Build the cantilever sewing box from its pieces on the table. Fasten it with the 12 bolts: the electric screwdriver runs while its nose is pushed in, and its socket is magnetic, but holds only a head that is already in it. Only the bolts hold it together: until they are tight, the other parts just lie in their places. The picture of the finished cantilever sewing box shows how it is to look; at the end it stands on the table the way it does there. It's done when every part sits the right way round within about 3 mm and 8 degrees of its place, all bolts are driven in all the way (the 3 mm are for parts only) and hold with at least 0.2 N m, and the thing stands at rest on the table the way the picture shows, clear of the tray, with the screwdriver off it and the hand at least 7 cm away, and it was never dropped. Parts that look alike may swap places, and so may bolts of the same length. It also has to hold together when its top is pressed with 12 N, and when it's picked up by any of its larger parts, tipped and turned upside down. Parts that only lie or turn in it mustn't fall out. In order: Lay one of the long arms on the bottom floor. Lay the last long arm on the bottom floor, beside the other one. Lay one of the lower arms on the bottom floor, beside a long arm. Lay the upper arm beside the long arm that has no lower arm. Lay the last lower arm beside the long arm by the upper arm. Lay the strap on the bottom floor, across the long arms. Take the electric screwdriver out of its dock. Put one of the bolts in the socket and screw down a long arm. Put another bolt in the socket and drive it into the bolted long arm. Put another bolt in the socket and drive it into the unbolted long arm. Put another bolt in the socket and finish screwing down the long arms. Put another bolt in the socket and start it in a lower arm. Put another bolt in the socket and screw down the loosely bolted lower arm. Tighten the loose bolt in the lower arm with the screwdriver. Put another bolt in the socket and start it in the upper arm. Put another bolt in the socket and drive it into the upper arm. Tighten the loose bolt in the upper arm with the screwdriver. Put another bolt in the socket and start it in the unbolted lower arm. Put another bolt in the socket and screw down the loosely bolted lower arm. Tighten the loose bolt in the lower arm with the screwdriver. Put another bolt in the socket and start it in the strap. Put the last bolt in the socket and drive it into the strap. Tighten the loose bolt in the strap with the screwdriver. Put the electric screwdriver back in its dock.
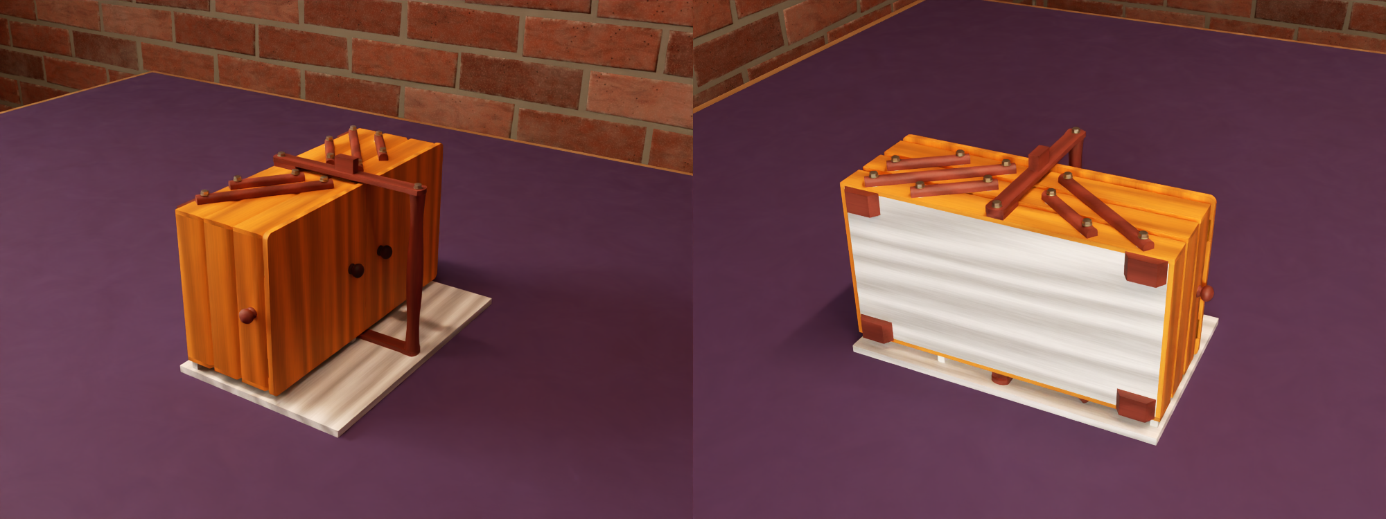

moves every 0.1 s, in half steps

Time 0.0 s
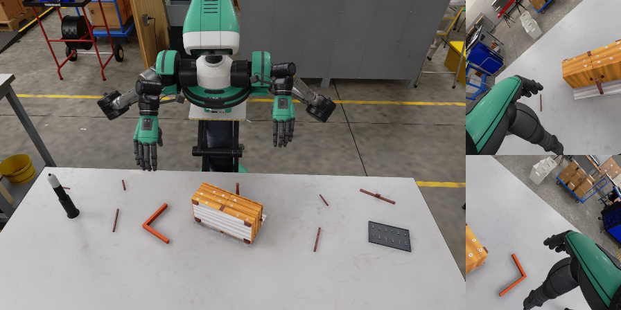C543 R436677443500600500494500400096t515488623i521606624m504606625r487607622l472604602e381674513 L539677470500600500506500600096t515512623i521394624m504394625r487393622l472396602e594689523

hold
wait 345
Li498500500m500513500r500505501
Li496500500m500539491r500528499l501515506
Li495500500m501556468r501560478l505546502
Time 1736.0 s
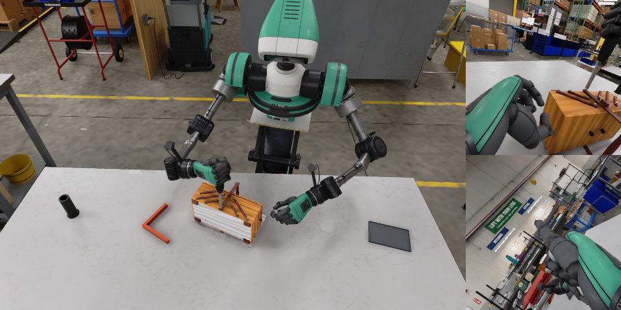C543 R501667427591479535533486407000t567594580i522533567m505530559r489528554l473533565e466704512 L533723417419555521540525588005t517467607i518438608m506456574r490459566l479461559e642715487

hold
hold
hold
hold
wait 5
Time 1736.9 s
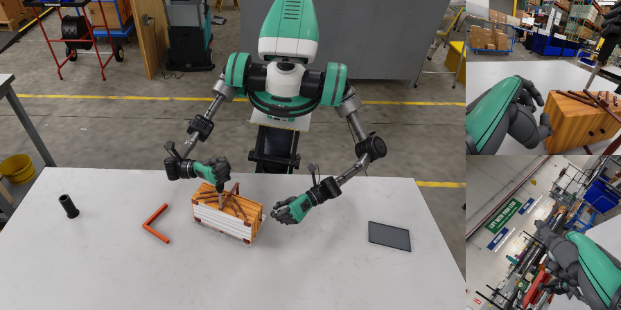C543 R501667427591479535533486407000t567594580i522533567m505530559r489528554l473533565e466704512 L533723417419555521540525588005t517467607i518438608m506456574r490459566l479461559e642715487

hold
hold
hold
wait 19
R500496500
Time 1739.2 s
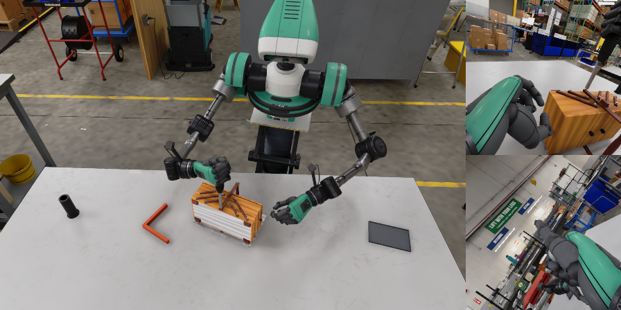C543 R501667427591479535533486407000t567594580i522533567m505530559r489528554l473533565e466704512 L533723417419555521540525588005t517467607i518438608m506456574r490459566l479461559e642715487

hold
R498496501
R498498501
R500498500
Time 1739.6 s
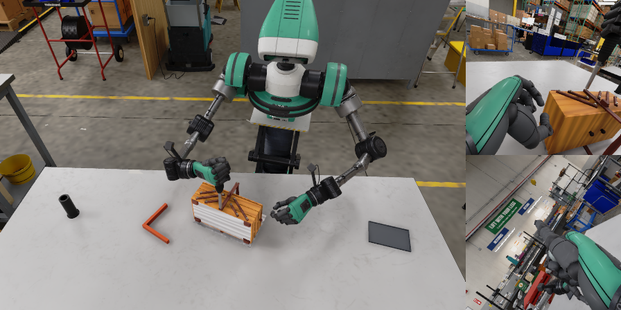C543 R501667426591479535533486406000t567594580i522533567m505530559r489528554l473533565e466704512 L533723417419555521540525588005t517467607i518438608m506456574r490459566l479461559e642715487

hold
R501498502
R502498503
R500498504
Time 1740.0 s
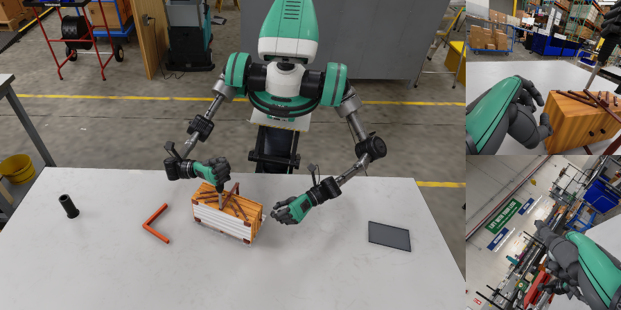C543 R501667426591479535533486407000t567594580i522533567m505530559r489528554l473533565e466704512 L533723417419555521540525588005t517467607i518438608m506456574r490459566l479461559e642715487

R499498503
R498498501
hold
R502498499
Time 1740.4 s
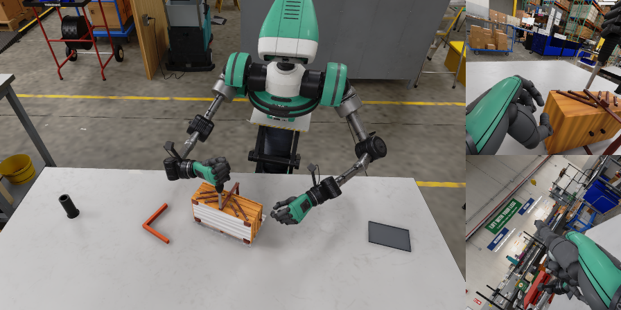C543 R501667426591479535533486407000t567594580i522533567m505530559r489528554l473533565e466704512 L533723417419555521540525588005t517467607i518438608m506456574r490459566l479461559e642715487

R500500500
R501500502
hold
hold
hold
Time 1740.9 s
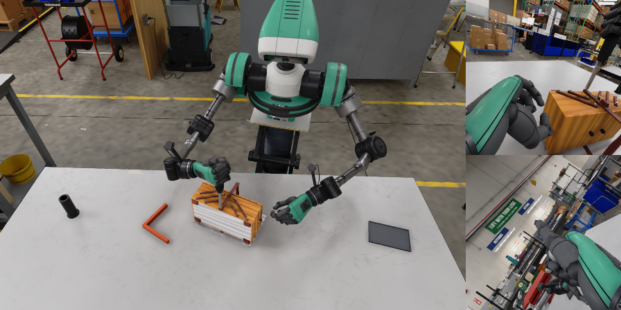C543 R501667426591479535533486407000t567594580i522533567m505530559r489528554l473533565e466704512 L533723417419555521540525588005t517467607i518438608m506456574r490459566l479461559e642715487

hold
hold
hold
hold
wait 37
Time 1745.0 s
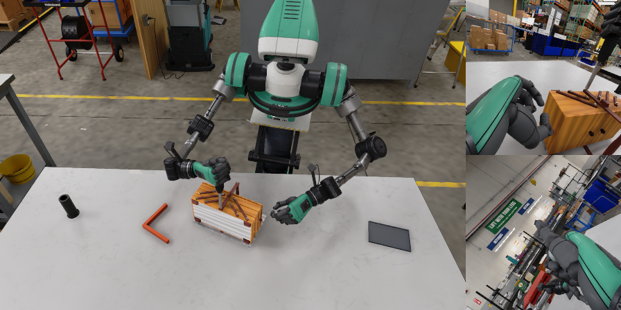C543 R501667426591479535533486407000t567594580i522533567m505530559r489528554l473533565e466704512 L533723417419555521540525588005t517467607i518438608m506456574r490459566l479461559e642715487

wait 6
R501502502
R501504502
R500506500
R500510500
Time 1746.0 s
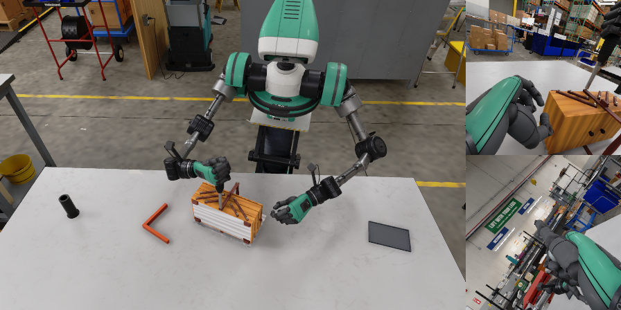C543 R501667427591480535533485407000t567594580i522533567m505530559r489528554l473533565e466704512 L533723417419555521540525588005t517467607i518438608m506456574r490459566l479461559e642715487

hold
R500508500
hold
R501508497
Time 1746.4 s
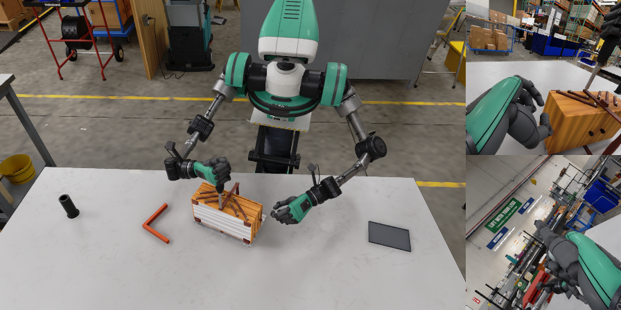C543 R502667427591480535533485407000t568594580i522533567m505530559r489528554l473533565e466704512 L533723417419555521540525588005t517467607i518438608m506456574r490459566l479461559e642715487

hold
R499508498
hold
hold
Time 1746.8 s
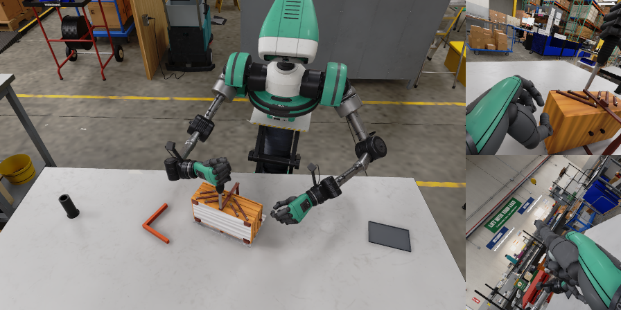C543 R502668427592480535533485407000t568594580i522533567m505530559r489528554l473533565e466704512 L533723417419555521540525588005t517467607i518438608m506456574r490459566l479461559e642715487

hold
hold
hold
hold
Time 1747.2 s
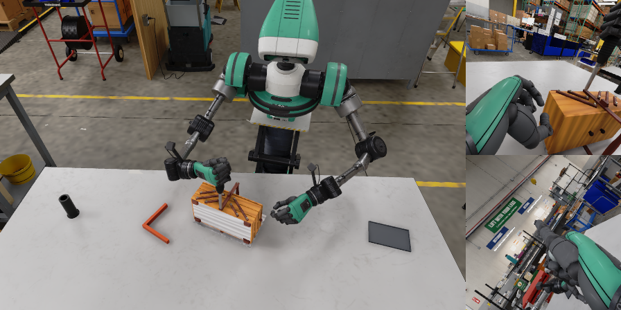C543 R502668427591480535533485407000t568594580i522533567m505530559r489528554l473533565e466704512 L533723417419555521540525588005t517467607i518438608m506456574r490459566l479461559e642715487

hold
hold
hold
hold
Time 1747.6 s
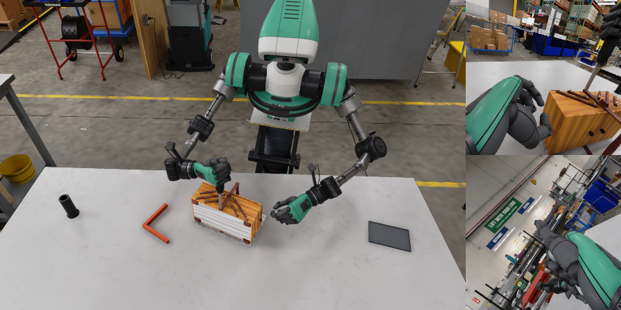C543 R502668427591480535533485407000t568594580i522533567m505530559r489528554l473533565e466704512 L533723417419555521540525588005t517467607i518438608m506456574r490459566l479461559e642715487

hold
hold
hold
hold
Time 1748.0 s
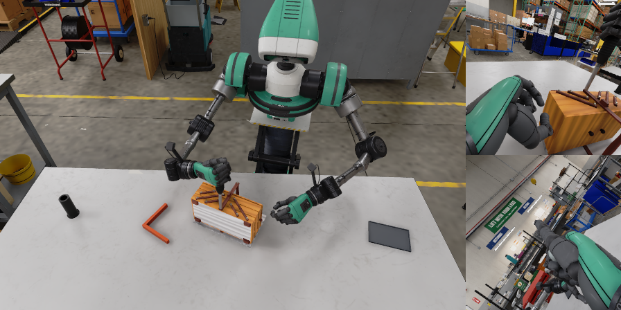C543 R502668427591480535533485407000t568594580i522533567m505530559r489528554l473533565e466704512 L533723417419555521540525588005t517467607i518438608m506456574r490459566l479461559e642715487

hold
hold
hold
hold
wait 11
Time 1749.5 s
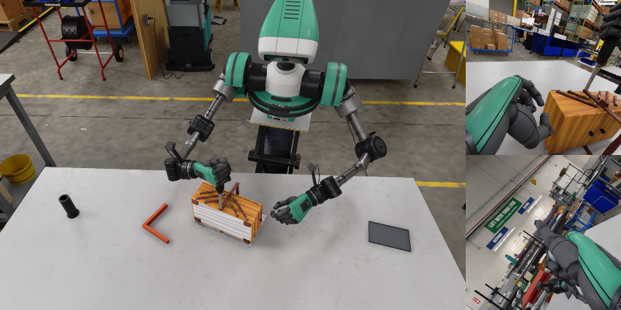C543 R502668427591480535533485407000t568594580i522533567m505530559r489528554l473533565e466704512 L533723417419555521540525588005t517467607i518438608m506456574r490459566l479461559e642715487

hold
hold
hold
hold
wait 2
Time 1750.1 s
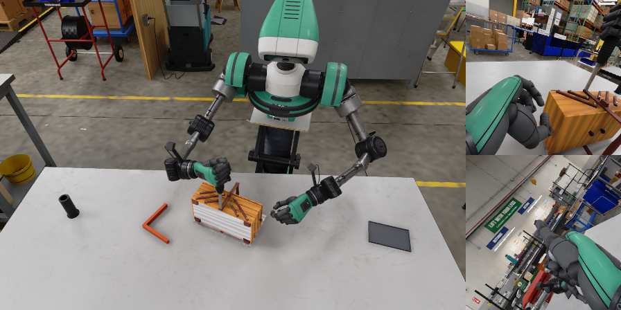C543 R502668427591480535533485407000t568594580i522533567m505530559r489528554l473533565e466704512 L533723417419555521540525588005t517467607i518438608m506456574r490459566l479461559e642715487

hold
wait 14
R499506498
hold
R499508498
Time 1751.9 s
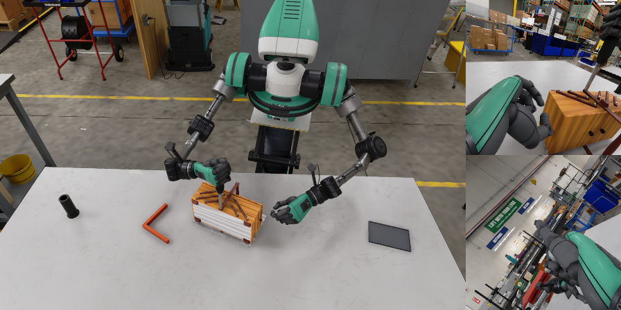C543 R502668427591480535533485407000t568594580i522533567m505530559r489528554l473533565e466704512 L533723417419555521540525588005t517467607i518438608m506456574r490459566l479461559e642715487

Re495500503
R499508498
hold
hold
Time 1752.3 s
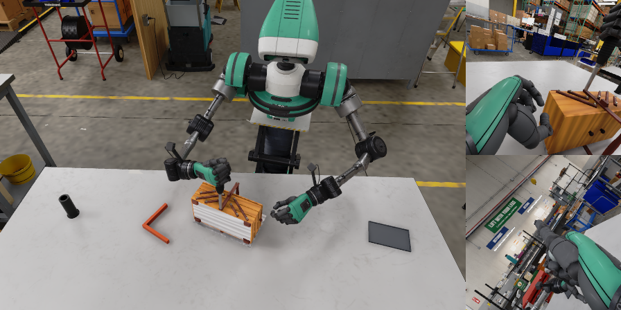C543 R502668427591480535533485407000t568594580i522533567m505530559r489528554l473533565e465704512 L533723417419555521540525588005t517467607i518438608m506456574r490459566l479461559e642715487

hold
hold
hold
R501508497
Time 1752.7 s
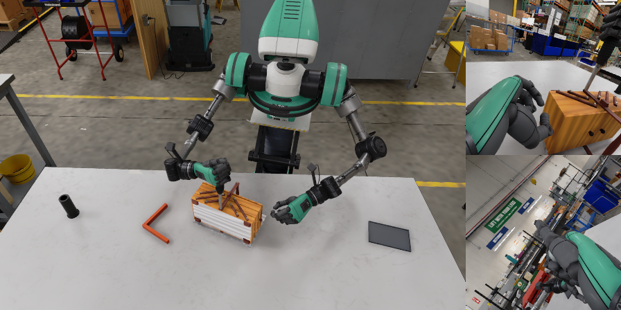C543 R502668427591480535533485407000t568594580i522533567m505530559r489528554l473533565e465704512 L533723417419555521540525588005t517467607i518438608m506456574r490459566l479461559e642715487

hold
R499508498
hold
hold
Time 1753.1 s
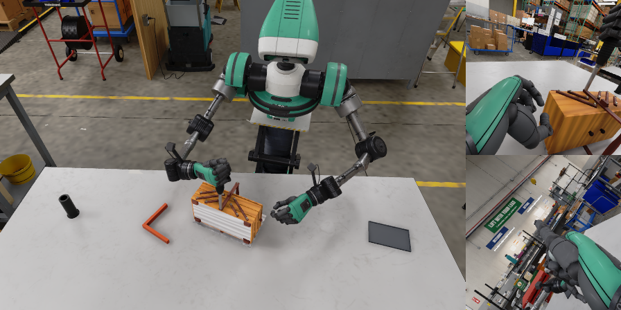C543 R502669427592480535533485407000t568594580i522533567m505530559r489528554l473533565e465704513 L533723417419555521540525588005t517467607i518438608m506456574r490459566l479461559e642715487

hold
hold
hold
R501508497l500501496
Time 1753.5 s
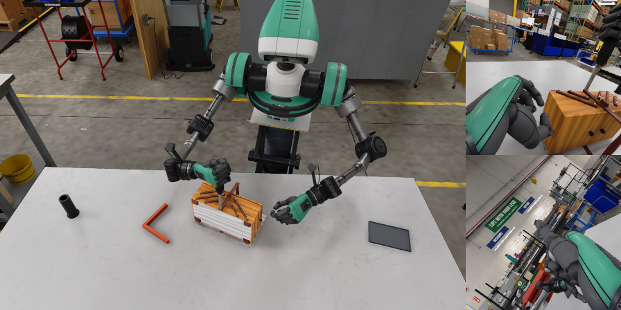C543 R501669427591480536533485407000t568594580i522533566m505530559r489528554l473533565e465704512 L533723417419555521540525588005t517467607i518438608m506456574r490459566l479461559e642715487

hold
hold
hold
R499508498
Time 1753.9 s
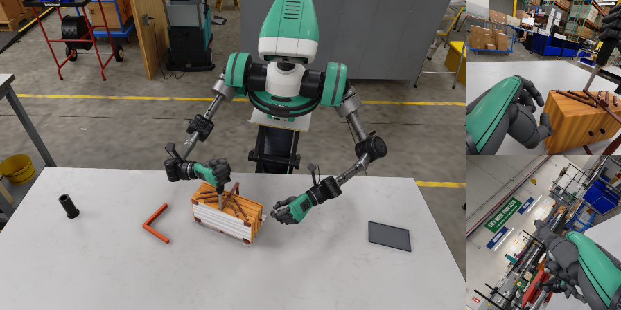C543 R502669427592481535533485407000t568594580i522533566m505530559r489528554l473533565e465704512 L533723417419555521540525588005t517467607i518438608m506456574r490459566l479461559e642715487

hold
hold
hold
hold
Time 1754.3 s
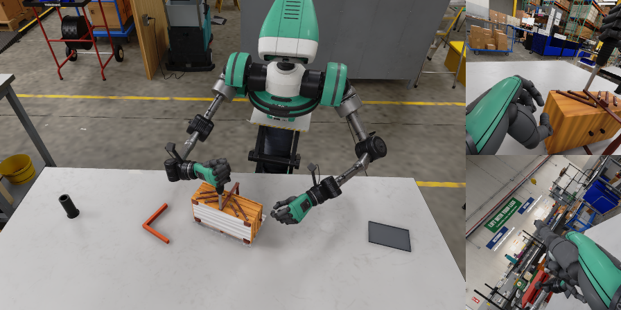C543 R501669427592481535533485407000t568594580i522533566m505530559r489528554l473533565e465704512 L533723417419555521540525588005t517467607i518438608m506456574r490459566l479461559e642715487

hold
hold
hold
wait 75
R499506498 L500500507499502498500
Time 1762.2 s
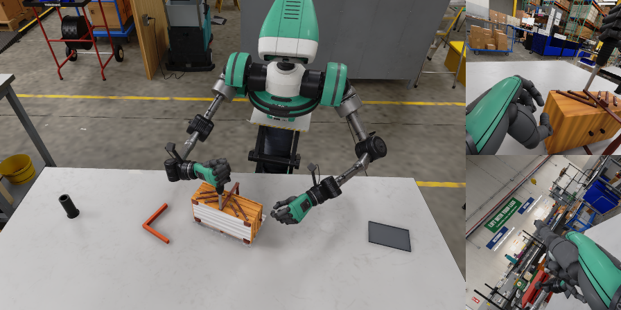C543 R501669427592481535533485407000t568594580i522533566m505530559r489528554l473533565e465704512 L533723417419555521540525588005t517467607i518438608m506456574r490459566l479461559e642715487

R500504500 L498498520497502495500
R500500500 L498494539493504488500
R500498500 L500490561485508483500
R500494500 L504488575481512481500
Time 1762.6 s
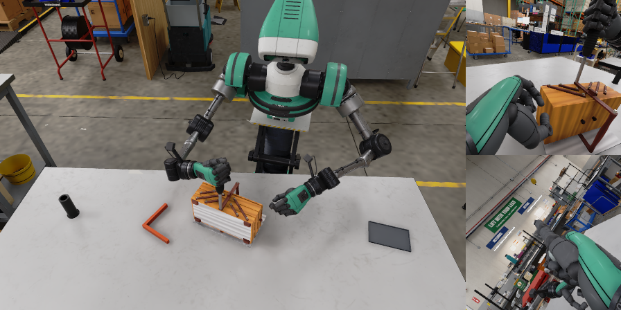C543 R501668427592480535533485407000t568594580i522533566m505530559r489528554l473533565e465704513 L534722427425564519546528585005t517467607i518438608m506456574r490459566l479461559e646713488

R500490500 L504486580480514479500
R500488500 L504486568484512482500
R501484502 L504490552489508486500e521480504
R504484507 L503496531493504493500
